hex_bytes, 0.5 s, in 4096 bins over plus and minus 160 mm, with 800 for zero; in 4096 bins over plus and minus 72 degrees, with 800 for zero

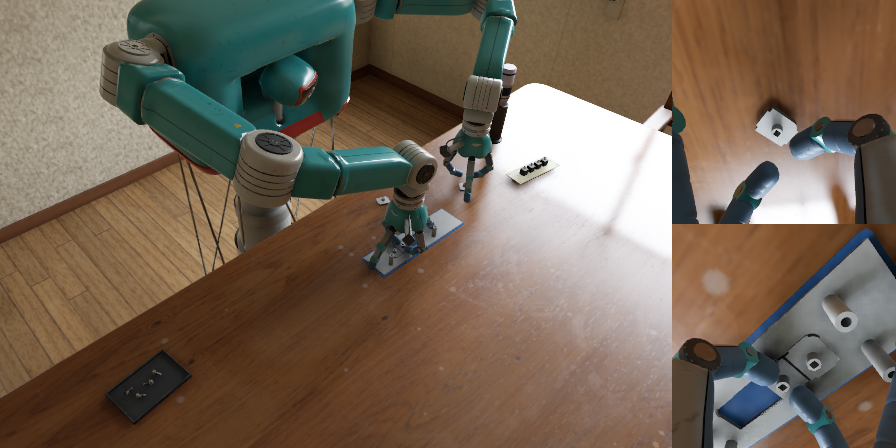R 142 811 818, 0 100 1, -66 -1 75, 14, tips 0 -13 111, 89 0 114, 0 14 111, -89 0 114. L 305 787 1028, 0 100 0, -99 0 15, 15, tips 0 14 111, 92 0 112, 0 -14 111, -96 0 109. Base. Camera 816, 0 67 74, 100 -1 0

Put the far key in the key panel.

7FE7F266A800800800E238008008008458007CA8007EF7FB7A48007C3800800800800800800E12800800800800800800800800800800800800800800800
